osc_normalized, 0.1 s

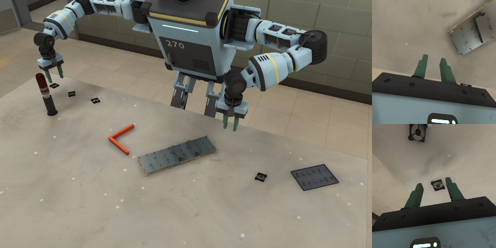R 350 -637 63, 0 0 -100, 96 -28 0, 54. L 397 332 107, -1 0 -100, 1 -100 0, 30. Base. Camera 1347 580 921, -70 -33 -64, -42 91 0

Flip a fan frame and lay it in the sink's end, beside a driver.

[-0.008, -0.046, -0.011, 0.005, 0.002, 0.050, 0.01, 0.000, 0.000, 0.000, 0.000, 0.000, 0.000, 0.46, 0.000, 0.000, 0.000]
